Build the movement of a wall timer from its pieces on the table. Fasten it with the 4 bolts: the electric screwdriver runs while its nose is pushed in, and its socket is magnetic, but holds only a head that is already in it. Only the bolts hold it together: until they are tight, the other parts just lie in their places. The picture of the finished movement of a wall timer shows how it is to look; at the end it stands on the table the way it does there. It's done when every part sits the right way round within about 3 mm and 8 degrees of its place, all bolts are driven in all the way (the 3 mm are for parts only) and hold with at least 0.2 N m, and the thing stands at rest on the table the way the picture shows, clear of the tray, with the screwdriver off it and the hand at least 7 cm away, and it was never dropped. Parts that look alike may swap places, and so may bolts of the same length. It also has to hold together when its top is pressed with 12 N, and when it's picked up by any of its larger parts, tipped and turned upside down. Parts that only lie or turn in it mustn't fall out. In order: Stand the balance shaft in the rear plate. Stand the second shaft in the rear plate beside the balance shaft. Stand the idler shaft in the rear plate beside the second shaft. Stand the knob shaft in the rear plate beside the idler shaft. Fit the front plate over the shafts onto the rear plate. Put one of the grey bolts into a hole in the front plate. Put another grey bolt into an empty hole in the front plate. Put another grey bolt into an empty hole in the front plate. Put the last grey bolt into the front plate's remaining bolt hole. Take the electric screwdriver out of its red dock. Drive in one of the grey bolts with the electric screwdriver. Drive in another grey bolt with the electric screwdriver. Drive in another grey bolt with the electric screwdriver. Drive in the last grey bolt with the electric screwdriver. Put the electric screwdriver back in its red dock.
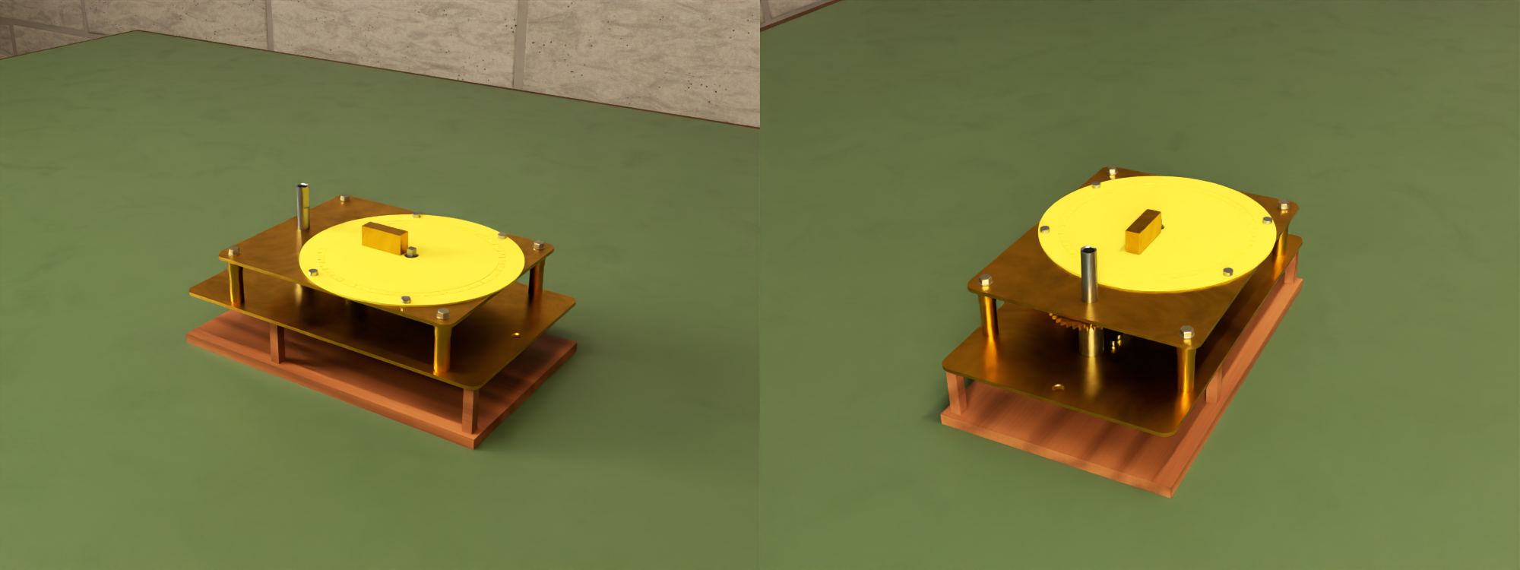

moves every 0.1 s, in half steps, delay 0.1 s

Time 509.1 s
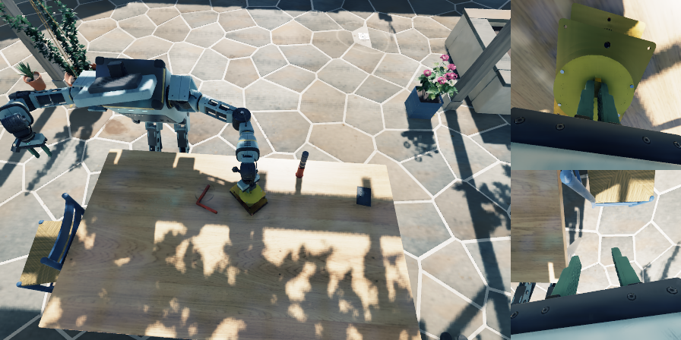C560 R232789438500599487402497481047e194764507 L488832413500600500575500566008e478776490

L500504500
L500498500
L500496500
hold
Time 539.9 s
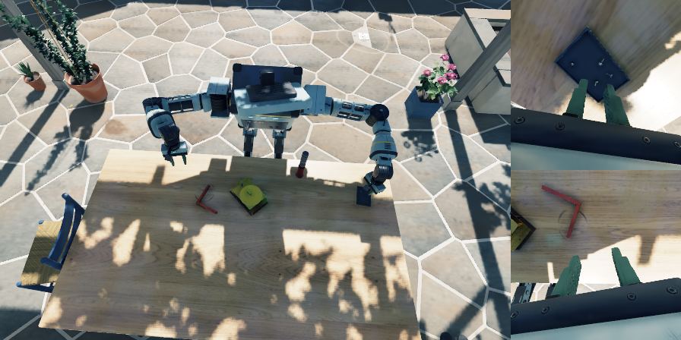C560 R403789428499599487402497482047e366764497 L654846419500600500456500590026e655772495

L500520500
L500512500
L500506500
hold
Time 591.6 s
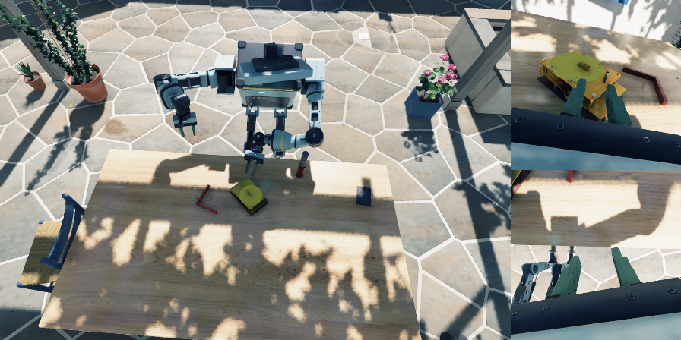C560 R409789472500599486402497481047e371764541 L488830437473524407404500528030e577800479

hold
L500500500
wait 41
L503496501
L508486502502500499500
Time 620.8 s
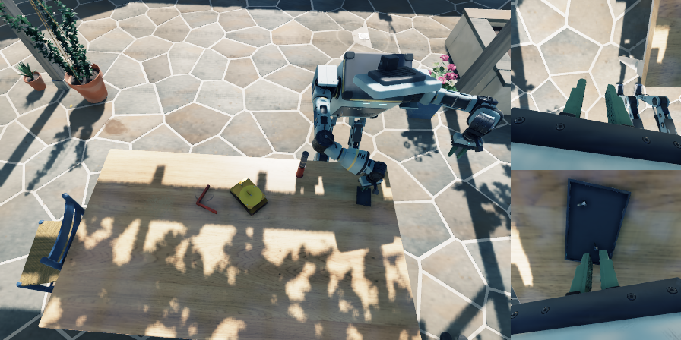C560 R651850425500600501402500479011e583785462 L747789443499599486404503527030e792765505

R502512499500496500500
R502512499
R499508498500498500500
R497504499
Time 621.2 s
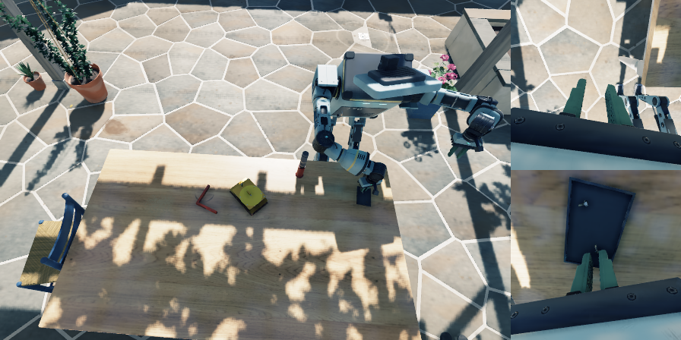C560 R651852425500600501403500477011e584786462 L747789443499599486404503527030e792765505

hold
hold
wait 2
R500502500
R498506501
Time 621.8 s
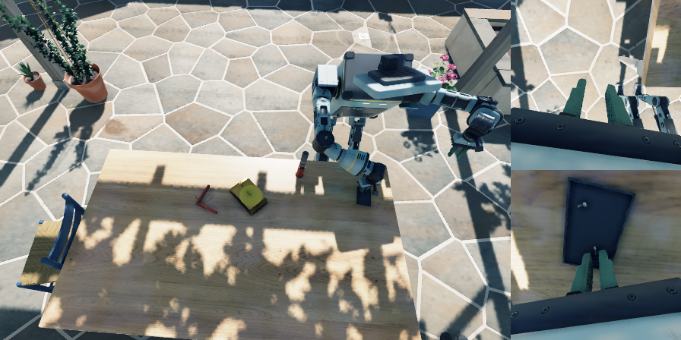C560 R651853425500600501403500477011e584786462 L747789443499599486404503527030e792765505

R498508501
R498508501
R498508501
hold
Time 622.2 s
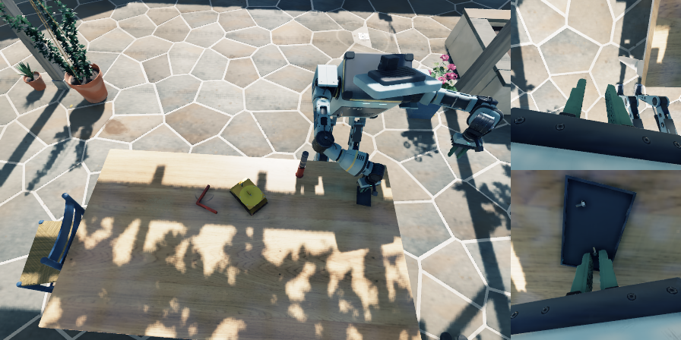C560 R650854425500600501403500477011e584787462 L747789443499599486404503527030e792765505

R500502500
hold
R502502499
hold
R500504500
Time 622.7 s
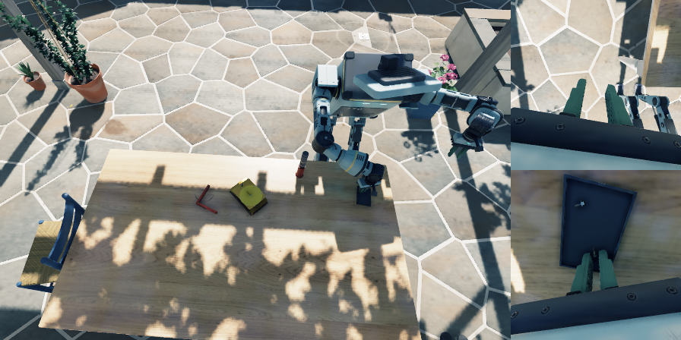C560 R650855425500600501403500477011e584787462 L747789443499599486404503527030e792765505

R500500500
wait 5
R500500500499500498489
hold
hold
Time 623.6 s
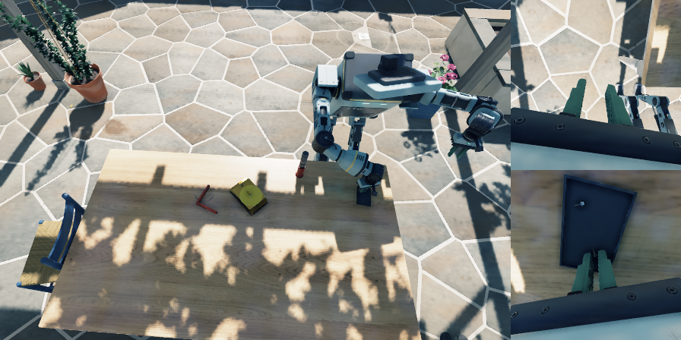C560 R650855425501600500403501477006e583787462 L747789443499599486404503527030e792765505

hold
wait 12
R500492500
R500482500
R500464500
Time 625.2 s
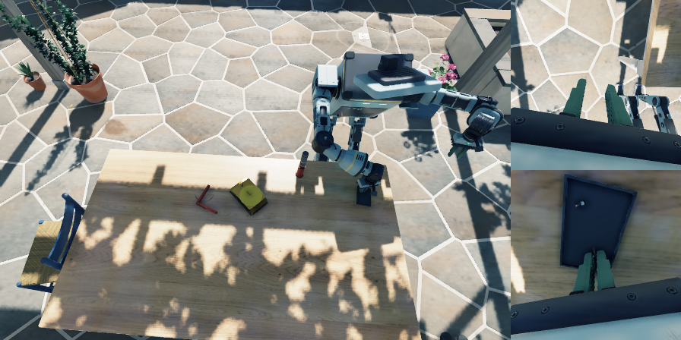C560 R650854425501600500403501477006e583786462 L747789443499599486404503527030e792765505

R500448500
R501432502
R501422502
R502416499
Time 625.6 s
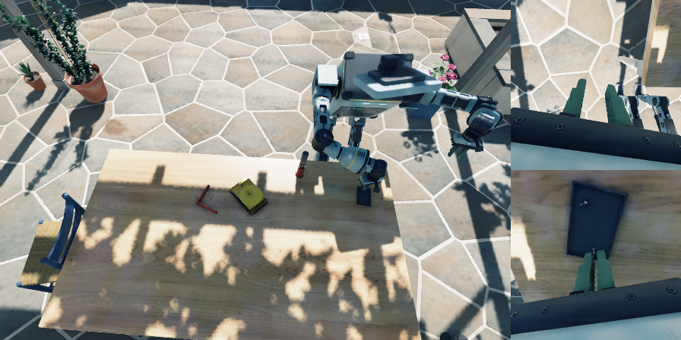C560 R651841426501600500403501477006e581779461 L747789443499599486404503527030e792765505

R500414496
R496414498501502502500
R493414499500504500500
R486412499498506501500
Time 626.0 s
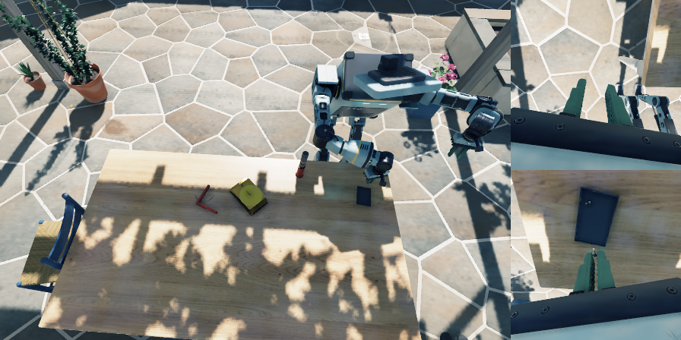C560 R650823425501600500403501477006e581769461 L747789443499599486404503527030e792765505

R480412497498510501500
R474414499497514499500
R465420499496518500500
R455428498496526500500
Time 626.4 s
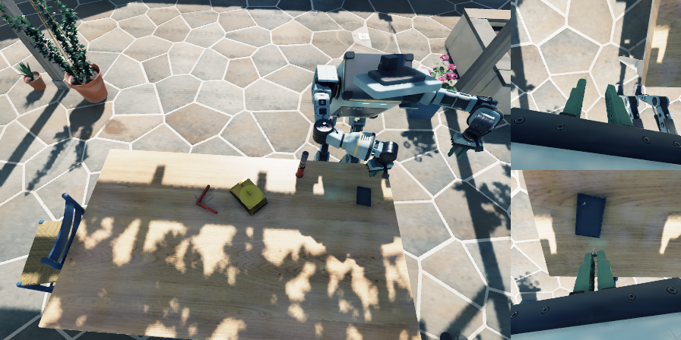C560 R645804425501600498401500486006e576760462 L747789443499599486404503527030e792765505

R448438497496530500500
R436442497495536498500
R427446498495540498500e440458525
R423452498496542498500e439452530 Le500500500
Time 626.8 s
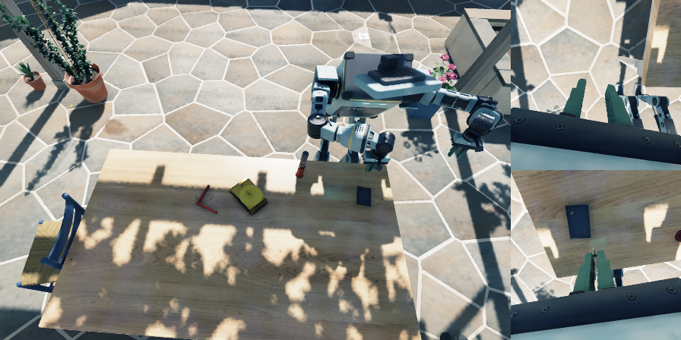C560 R633791424500600494401501510006e566753465 L747789443499599486404503527030e793764505

R423458498495544496500
R415470500496546498500
R412462499495548496500
R410470500495550496500
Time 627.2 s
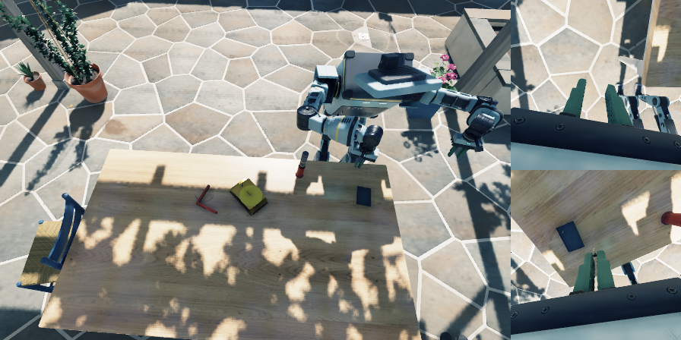C560 R615782423500600491409504542006e552747472 L747789443499599485404503527030e792765505

R409472499495550496500
R411476498495548496500
R411480498496548493500e448494541
R413482497496548493500
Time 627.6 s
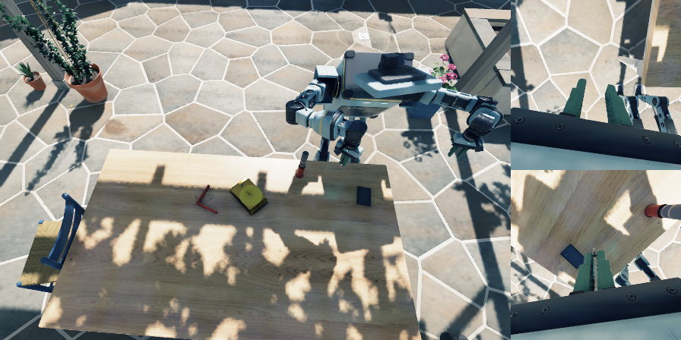C560 R596776423500599487431509572006e540746480 L747789443499599486404503527030e792765505

R415482496494550494500
R412486495494550494500
R410488496493550492500
R405490499495552491500
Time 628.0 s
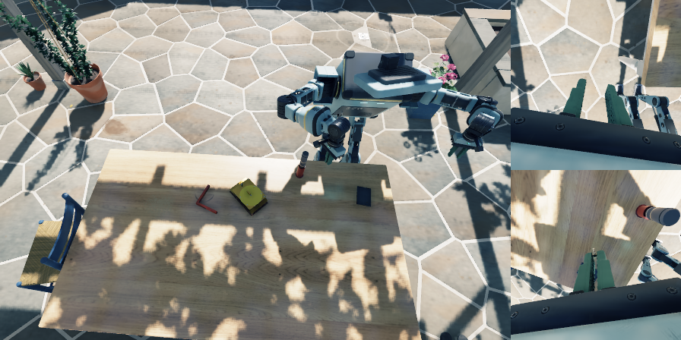C560 R577773422500599484463515592006e531747488 L747789443499599486404503527030e792765505

R404490502495552491500
R409490501492548491500
R412492499492546491500
R409496499492548491500
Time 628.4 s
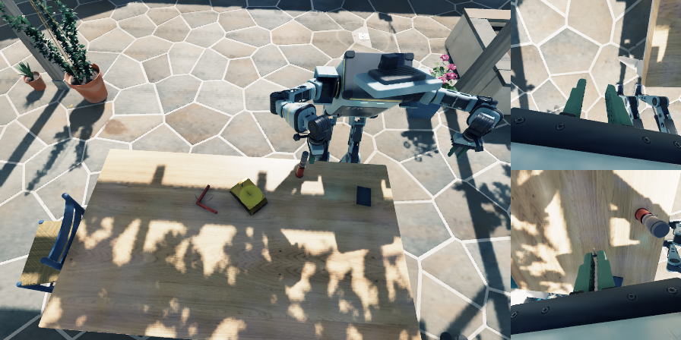C560 R557771421500598479500521598006e524750497 L747789443499599486404503527030e792765505

R407500498492550491500e475506537
R404502497491550489500
R405502499490548487500
R408502497488548486500
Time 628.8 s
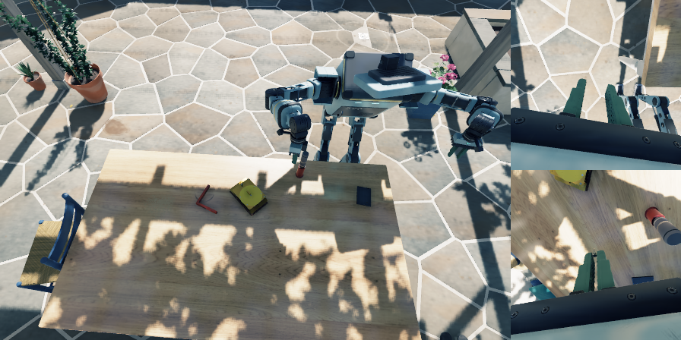C560 R537770421500597474537524590006e518752504 L747789443499599486404503527030e792766505

R412504495486550487500
R410506496485550486500
R407510495484548484500
R407514495482548480500
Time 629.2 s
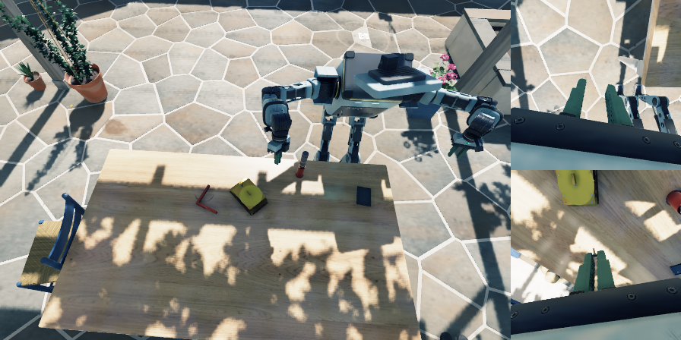C560 R517772420500594465570526567006e515755510 L747789443499599486404503527030e792766505

R409518494480546481500
R409522494476544482500
R411526493473540481500
R414532491469538478500
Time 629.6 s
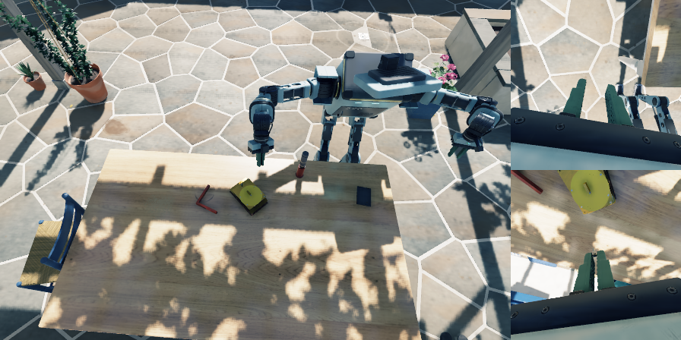C560 R498776418499587451591521536006e512760516 L747789443499599486404503527030e792766505

R420538488467536478500
R430544489465530479500
R440548492464524481500
R453554494462518485500
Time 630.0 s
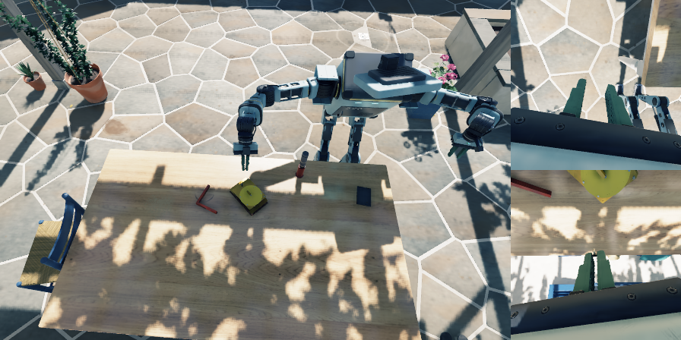C560 R481784415498573432599510508006e509766524 L747789443499599486404503527030e792766505

R465558495461512488500
R478566498460508490500
R490570499462506494500
R496560500471504498500
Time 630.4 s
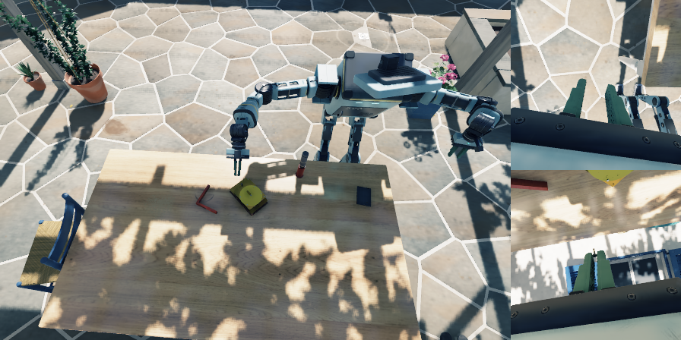C560 R474797415496551414600501497006e507770534 L747789443499599486404503527030e792766505

R498546501481502499500
R500538500484500500500
R501538497486500499500
R499540498486500499500
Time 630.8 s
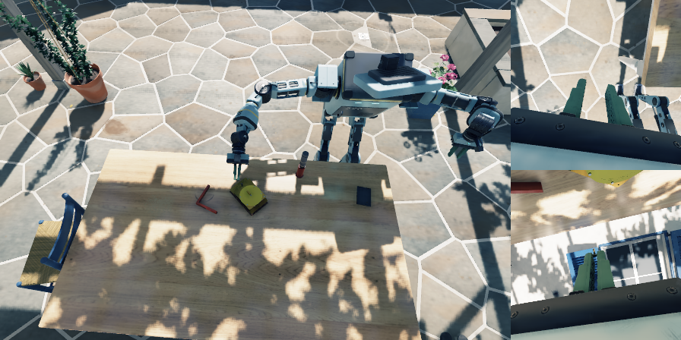C560 R473808415495538408600500495006e507773536 L747789443499599486404503527030e792766505

R501544497487500501500
R501546497487500501500
R501546497488500500500
R498554497489500501500
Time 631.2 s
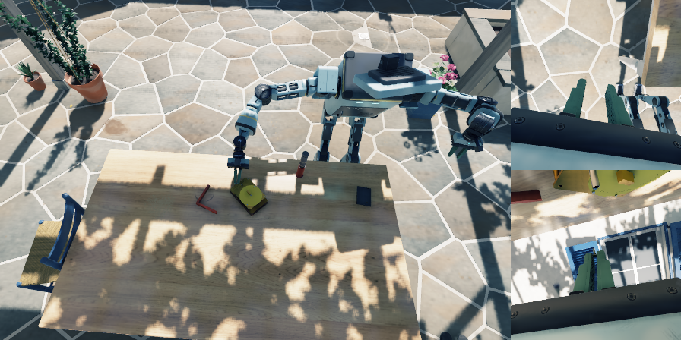C560 R473817414495529404600499494006e507778534 L747789443499599486404503527030e792766505

R498560497491500500500
R499554498
R499540498498500501500
R500524500
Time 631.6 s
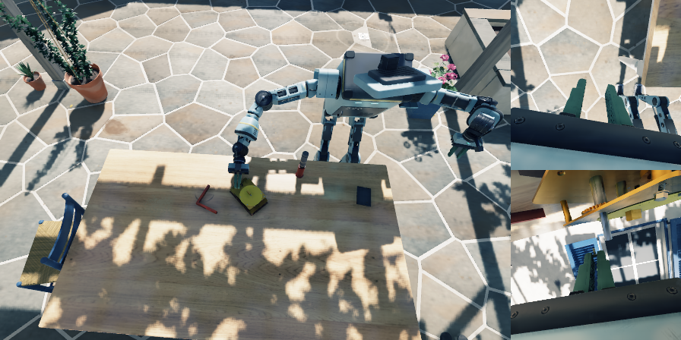C560 R472829414494525403600499494006e509786531 L747789443499599486404503527030e792766505

R498514501
hold
hold
hold
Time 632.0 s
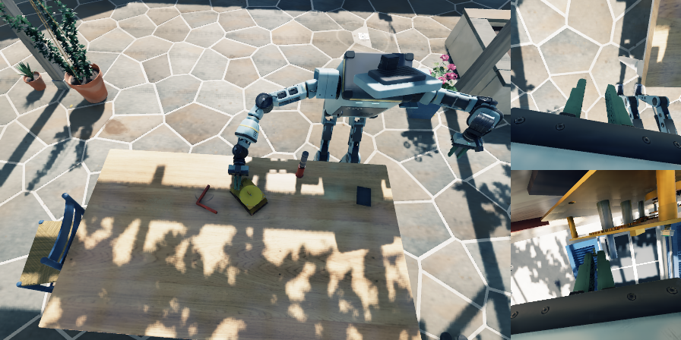C560 R472832414494524403600499494006e509787530 L747789443499599486404503527030e792766505

hold
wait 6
R497500502
R490502503
R484504504
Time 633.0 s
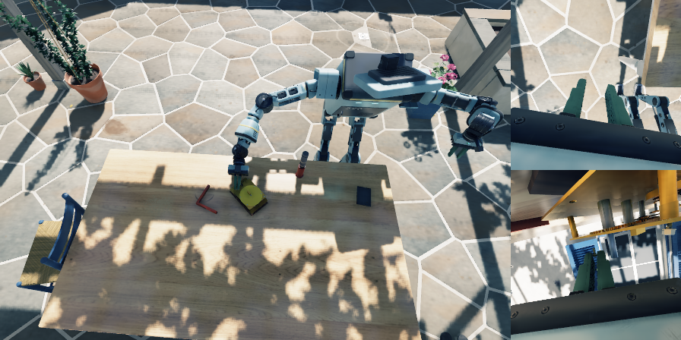C560 R471832414494524403600499494006e509787530 L747789443499599486404503527030e792766505

R480508505499500498500
R480510505
R488510502
R497512502
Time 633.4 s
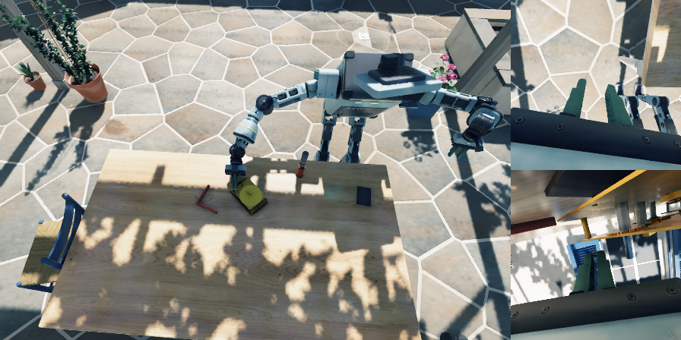C560 R467834415495524403600499494006e510789528 L747789443499599486404503527030e792766505

R498512501
hold
R500502500
hold
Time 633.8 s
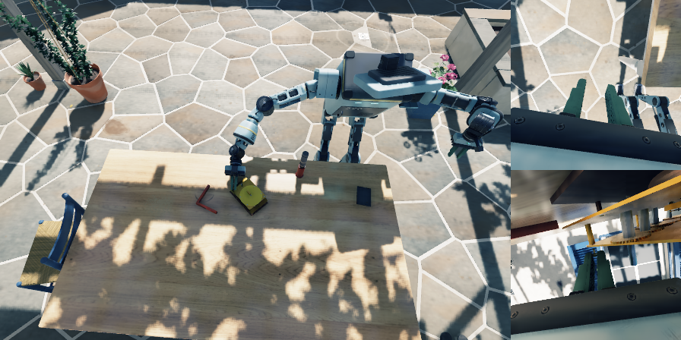C560 R467835415494524403600499494006e511790527 L747789443499599486404503527030e792766505

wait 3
R500502500
R501502502
R501502502
R500502500
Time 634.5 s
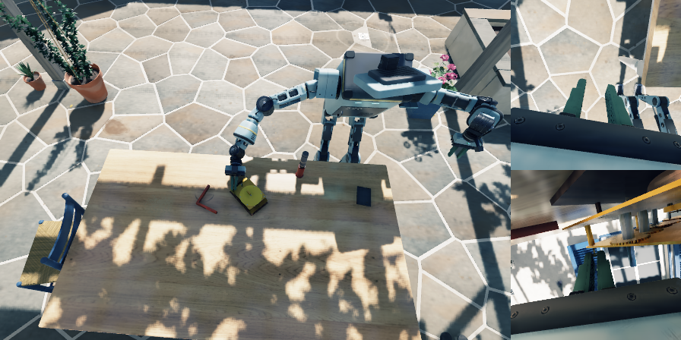C560 R467835415494524403600499494006e511790528 L747789443499599486404503527030e792766505

R498502501
R498502501
R501502502
R502504499
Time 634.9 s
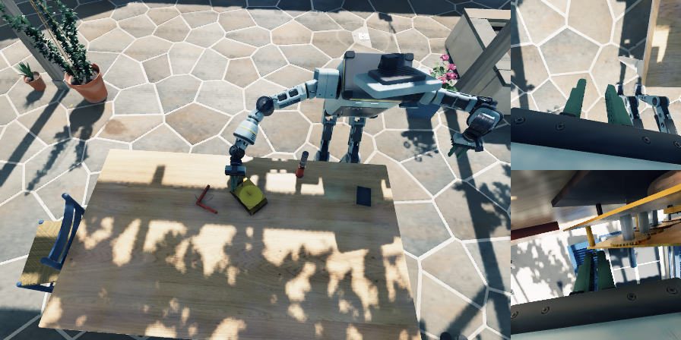C560 R467836416494524403600499494006e511790528 L747789443499599486404503527030e792766505

hold
R500504500
hold
R500504500
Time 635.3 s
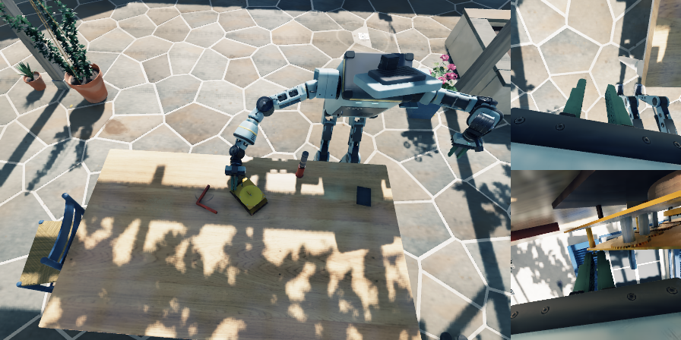C560 R467837416494524403600499494006e511791527 L747789443499599486404503527030e792766505

R500504500
hold
hold
hold
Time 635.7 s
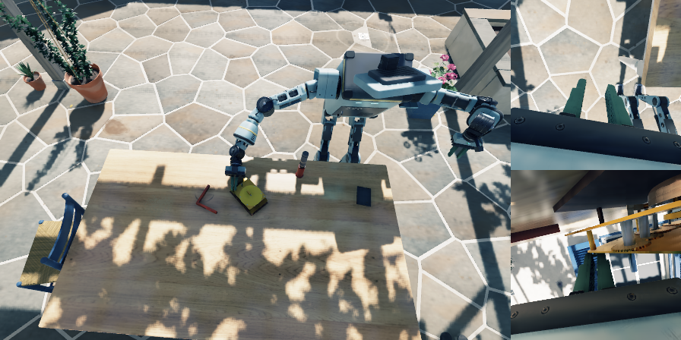C560 R467837416494524403600499494006e511791527 L747789443499599486404503527030e792766505

hold
hold
R500500500500500500515
R500500500500500500508
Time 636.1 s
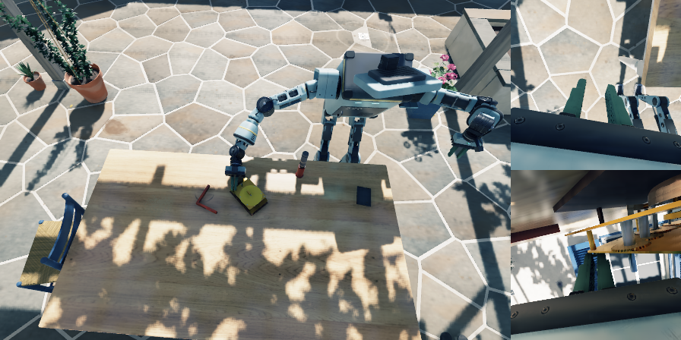C560 R467837416494524403600499494006e511791527 L747789443499599486404503527030e792766505

hold
hold
hold
hold
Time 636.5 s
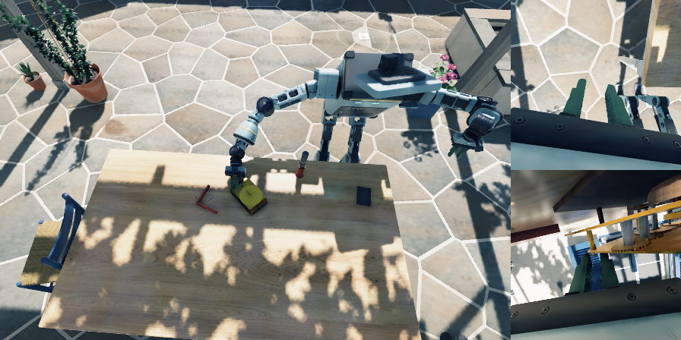C560 R467837416494524403600499494014e511791527 L747789443499599486404503527030e792766505

hold
hold
hold
hold
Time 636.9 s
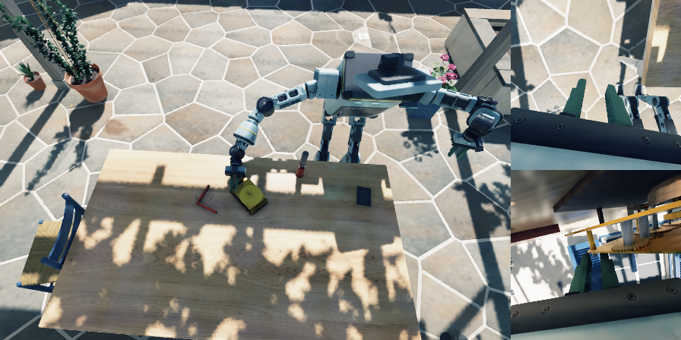C560 R467837416494524403600499494014e511791527 L747789443499599486404503527030e792766505

R499498503
R500494509
R502492515
R504486519500500500516
